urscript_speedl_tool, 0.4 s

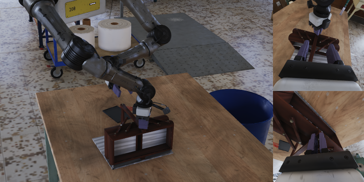R 53 989 1573, 0 100 0, -18 0 -98, 10. L -33 898 1711, 49 36 -79, -85 0 -53, 54. Base. Camera 1174, 1 46 89, 100 -2 0

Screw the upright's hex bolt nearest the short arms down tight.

speedl(in_tool([-0.001, 0.001, -0.001, -0.01, 0.00, -0.60]), a=5) # right
rq_move(255) # right
speedl(in_tool([0.000, 0.000, 0.000, 0.00, 0.00, 0.00]), a=5) # left
rq_move(108) # left
set_base([0.000, 0.000, 0.000])
